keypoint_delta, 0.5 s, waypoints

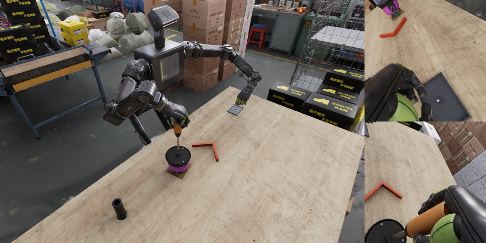R -25 572 664, 3 100 3, 99 -3 14, 28, tips 14 24 124, 23 67 125, 6 67 125, -10 43 56, -21 41 51. L 403 834 1197, -10 99 8, 66 1 75, 2, tips 18 -34 106, 18 -60 108, 6 -43 74, -10 -40 66, -21 -39 60. Base. Camera 884, -1 64 77, 100 1 0

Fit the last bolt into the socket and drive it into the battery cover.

R500499500514499502485500498t502521494i498488496m500491497r500500500l501499501 L492521476504497513502497530t500501500i500500500m500500500r500500500l500500500 B500500500
